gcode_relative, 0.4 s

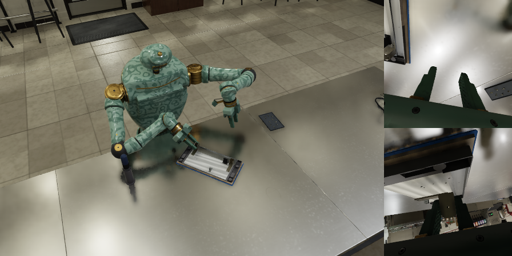R 498 76 66, 64 50 -58, -61 79 0, 24. L 509 303 152, 19 15 -97, -61 79 1, 40. Base. Camera 1470 -355 1192, -67 29 -68, 41 91 -2

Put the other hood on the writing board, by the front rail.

T1 G91 G1 X10.0 Y9.6 Z-14.8 A0.0 B0.0 C0.0 S21.0
